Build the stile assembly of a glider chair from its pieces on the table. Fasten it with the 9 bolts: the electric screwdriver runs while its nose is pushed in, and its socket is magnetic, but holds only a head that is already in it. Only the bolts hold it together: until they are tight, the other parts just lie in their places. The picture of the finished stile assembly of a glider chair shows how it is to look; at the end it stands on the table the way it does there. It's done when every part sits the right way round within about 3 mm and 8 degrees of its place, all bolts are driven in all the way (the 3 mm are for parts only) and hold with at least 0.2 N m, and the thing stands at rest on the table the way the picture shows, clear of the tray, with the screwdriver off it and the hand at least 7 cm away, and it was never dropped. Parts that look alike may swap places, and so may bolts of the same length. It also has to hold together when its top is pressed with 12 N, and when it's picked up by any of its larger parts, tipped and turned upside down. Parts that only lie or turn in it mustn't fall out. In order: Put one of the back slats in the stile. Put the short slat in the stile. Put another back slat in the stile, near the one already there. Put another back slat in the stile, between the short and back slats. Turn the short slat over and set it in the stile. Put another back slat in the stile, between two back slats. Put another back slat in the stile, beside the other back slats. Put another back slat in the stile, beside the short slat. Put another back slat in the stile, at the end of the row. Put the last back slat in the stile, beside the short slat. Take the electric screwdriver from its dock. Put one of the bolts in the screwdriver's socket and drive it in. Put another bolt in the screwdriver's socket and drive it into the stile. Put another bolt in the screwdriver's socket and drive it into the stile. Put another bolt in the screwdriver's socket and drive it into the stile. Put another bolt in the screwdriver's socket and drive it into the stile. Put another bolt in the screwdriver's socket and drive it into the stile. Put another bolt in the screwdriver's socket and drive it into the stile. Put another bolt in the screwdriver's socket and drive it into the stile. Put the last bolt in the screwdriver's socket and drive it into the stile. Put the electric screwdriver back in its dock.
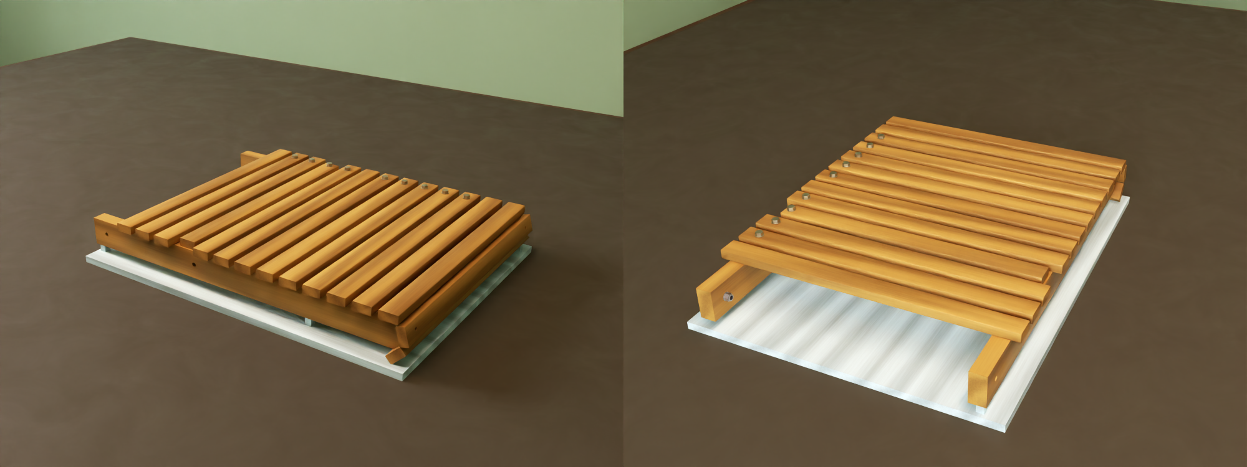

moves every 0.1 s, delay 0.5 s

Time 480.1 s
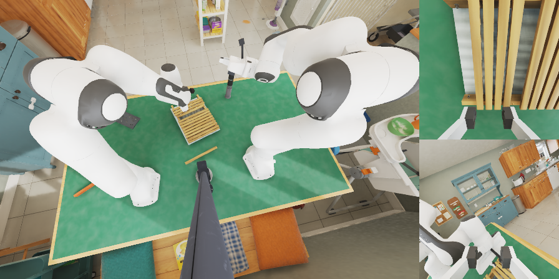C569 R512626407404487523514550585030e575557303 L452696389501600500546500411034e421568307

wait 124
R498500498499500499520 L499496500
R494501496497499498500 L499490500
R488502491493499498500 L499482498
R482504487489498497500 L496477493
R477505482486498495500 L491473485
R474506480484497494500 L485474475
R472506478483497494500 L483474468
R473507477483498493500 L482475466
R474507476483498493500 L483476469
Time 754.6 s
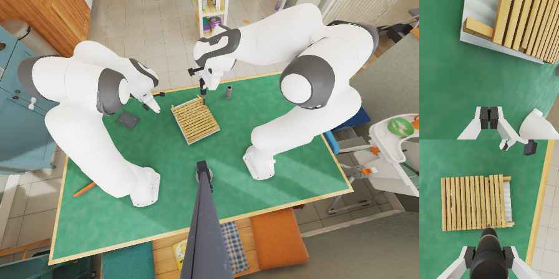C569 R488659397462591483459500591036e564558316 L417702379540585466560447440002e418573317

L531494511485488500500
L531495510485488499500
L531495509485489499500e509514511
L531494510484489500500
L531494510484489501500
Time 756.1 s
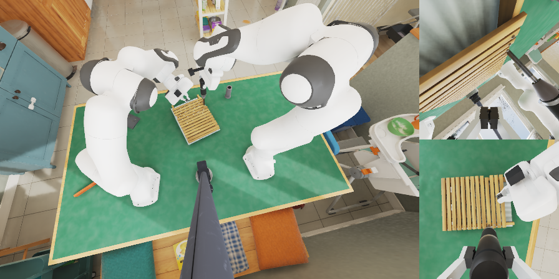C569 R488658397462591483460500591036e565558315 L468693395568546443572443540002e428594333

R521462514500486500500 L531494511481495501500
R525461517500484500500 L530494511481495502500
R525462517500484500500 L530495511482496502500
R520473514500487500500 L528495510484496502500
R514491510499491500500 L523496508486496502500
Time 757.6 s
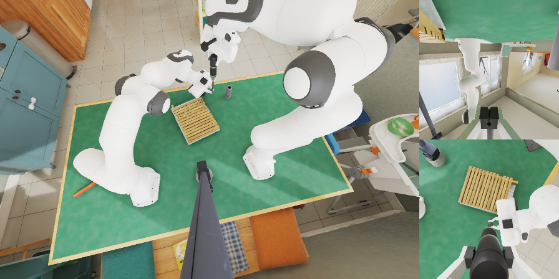C569 R504631407470591472431500572036e568557315 L505686407579508439562499579002e431620345

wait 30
R500501499
R499503499
R498503499
R499503500
R500503501
R500503501
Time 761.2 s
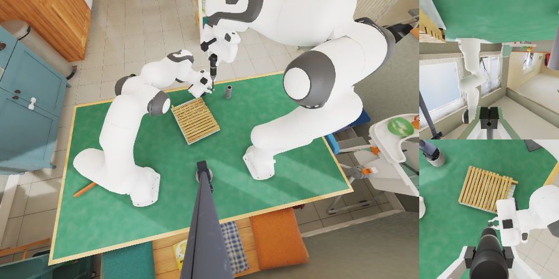C569 R504632407470591472431500572036e568557315 L505687407578507438562500578002e431620345

R500503500
R500503500
R500503500
R500504500
R500504499
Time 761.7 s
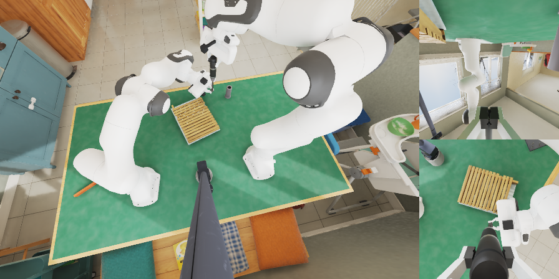C569 R503634407470591472431500572036e568557316 L505687407578508438562500578003e431620345

R500504500
hold
R501503500 L500498500
L500498500
R500502500
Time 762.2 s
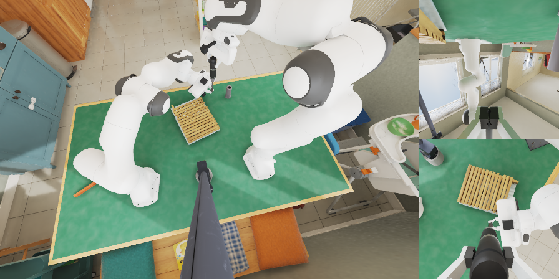C569 R503635407471591472431500572036e568557316 L505687407578508438562500578003e431621345

R500500500500502500500
R500498500500504500500
R500499500500500500500 L500500500
hold
hold
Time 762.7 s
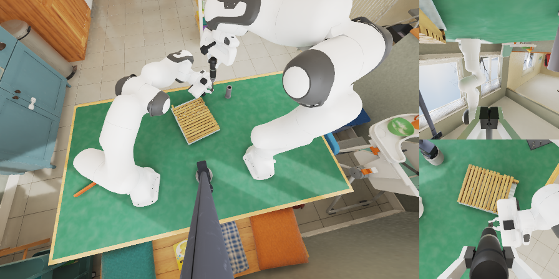C569 R503635407471591472430500572036e568557316 L505687407578508438562500578003e431621345

hold
hold
L500499500
L500500500500500500515
R500498500 L500500500500500500507
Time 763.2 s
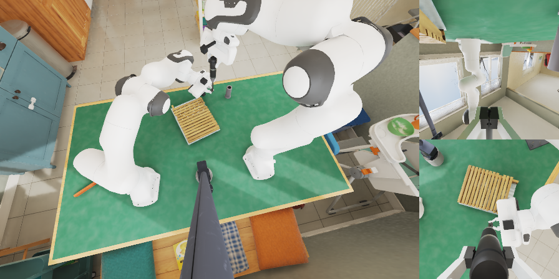C569 R503635407470591472431500572036e568557316 L505687407578507438562500578002e431621345

R500496500
R500491500
R500487500 L500501500500500500497
R500486500
R500489500
R500494501 L499500500500500500497
L499500500500500500497
hold
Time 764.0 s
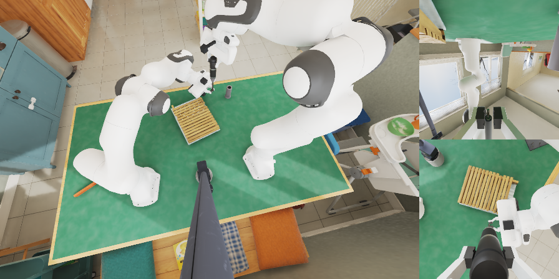C569 R503633406470591471431500573036e568557315 L505687407578507438562500578009e431621345

hold
L500500500500500500497
hold
hold
L500500500500500500503
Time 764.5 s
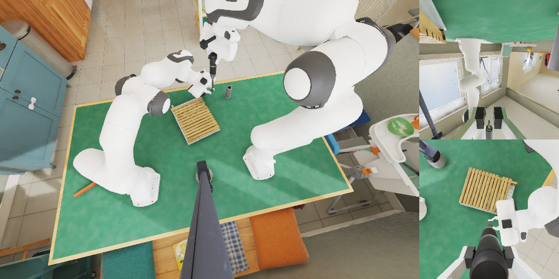C569 R503629407470591471431500572036e568557315 L505687407578507438562499578011e430621345

hold
hold
hold
hold
hold
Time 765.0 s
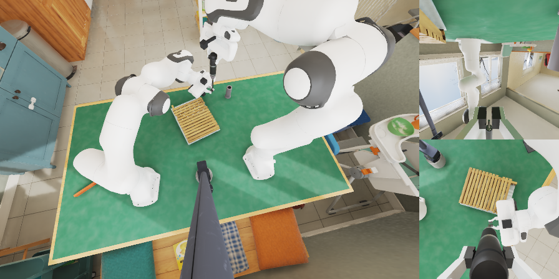C569 R503629407470591471431500572036e568557315 L505687407578507438562499578007e430621345

hold
hold
hold
hold
hold
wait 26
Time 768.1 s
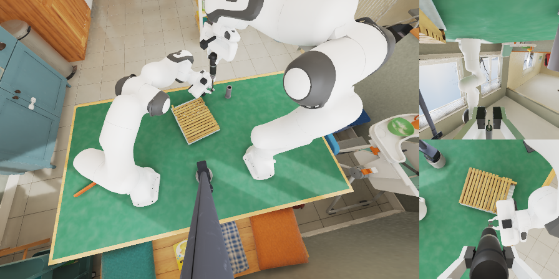C569 R503629407470591471431500572036e568557315 L505687407578507438562499578010e430621345

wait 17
R500498499 L499499501
R498497497500501500500 L493499505
R495500494500503500500 L485499508500500502509
R491510489500506500500 L475501506498499506500
R487521483501508500500 L470502500497498510500
R483528478501510500500 L466505493496497514500
R482531477500511500500 L464505489495497517500
R483528479500511500500 L462505487495497519500e502470488
R487524483500509500500 L461505488496497519500
R491520488501506500500 L462505488496497519500
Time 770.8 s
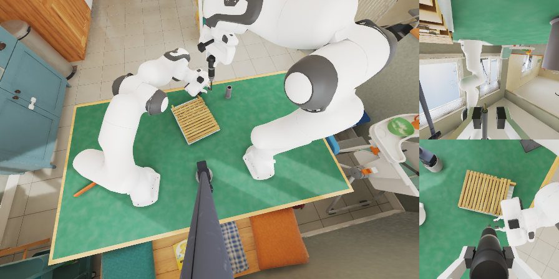C569 R499634402468591474437500578036e568557311 L495687410578512439561506579019e428617345

R496518494 L461506488495496519500
R499514498500501500500 L462506487495495518500
R500510499 L461507487496494518500e502480486
R500504500 L461506487497494518500
L462505487497494518500
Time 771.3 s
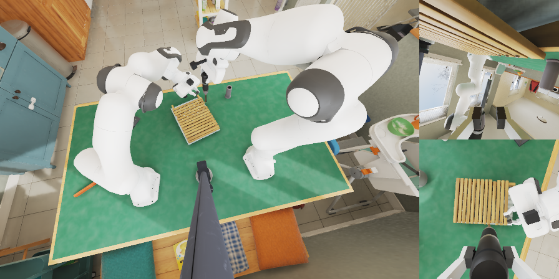C569 R491648392464591480451500587036e567557307 L475690404575532443548532582019e427602339

L461506488497493518500
L461506488497492518500
R500499500 L461506488497491517500e502487487
L461506489497491517500
L461507488497491517500
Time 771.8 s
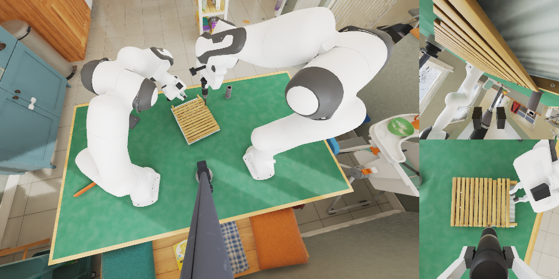C569 R491653392464591481452500588036e566557309 L454693397568551448525550583019e427591332

L460506488498490517500
L460506488499489516500
L461505488499489516500
L461505488499489516500e501491489
L461504489500488515500
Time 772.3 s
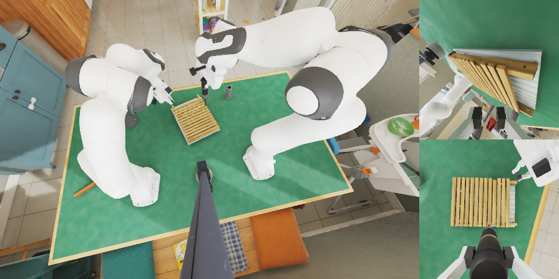C569 R491653392464591481452500588036e566557309 L433697390558568456494558581019e427583325

L461505489500488515500
L461506488501487515500
L461506488501487514500e503496493
L460506488501487514500
L461505489502486514500
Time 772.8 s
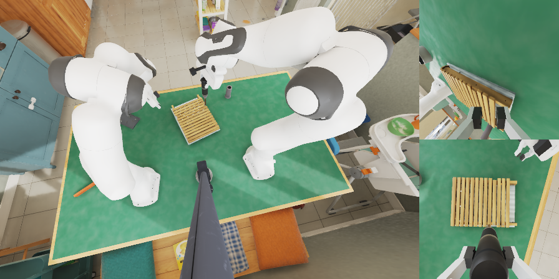C569 R491653392464591481452500588036e566557309 L412699384546582466460553575019e426577319

L461505489503486513500
L460505489503486513500
L460505488503485513500e506503501
L460505488504485512500
L460505489504485511500
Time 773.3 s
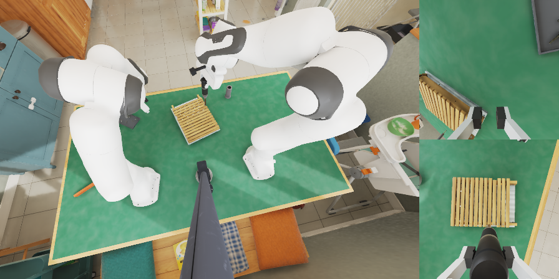C569 R491653392464591481452500588036e566557309 L391702378531592477431538562019e426575316

L459505489505485511500
L462506489505486511500
L466506489505487509500
L473508491504489507500e501510511
L481514493502492506500
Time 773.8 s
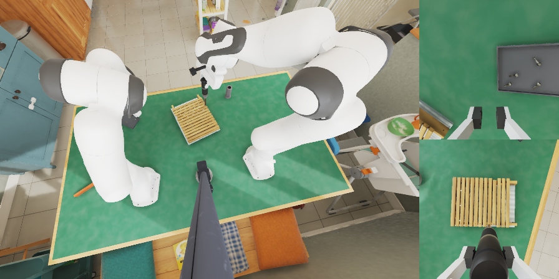C569 R491653392464591481452500588036e566557309 L370705371515598490411518541019e427576316

L489518496501496504500
L495517499
L499513500
hold
hold
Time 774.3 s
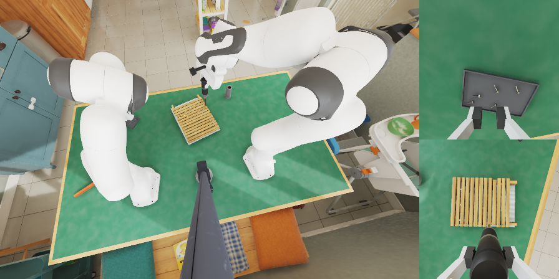C569 R491653392464591481452500588036e566557309 L354709366501600499402501521019e427580322

hold
hold
hold
hold
hold
